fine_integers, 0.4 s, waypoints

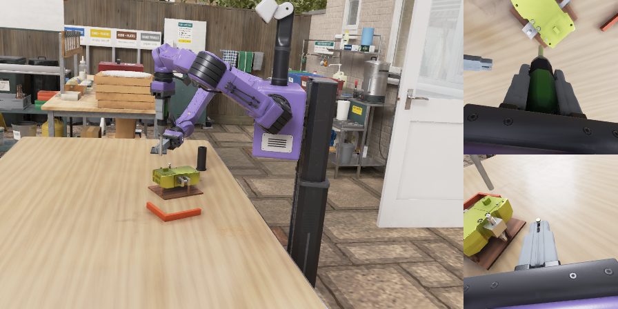R 507 -38 872, 33 90 -29, 94 -34 0, 2. L 464 115 1039, 1 0 -100, 26 96 0, 32. Base. Camera 132 1656 1320, 4 -97 -25, -100 -6 7
50689,-3761,87165,-17101,-11934,-12689,179,46372,11503,103922,4156,31092,34,3215,0,0,0

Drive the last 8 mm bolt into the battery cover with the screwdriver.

50724,-3820,87118,-17096,-11925,-12683,378,49576,3383,107092,4039,31108,-9,2615,-26,0,-9
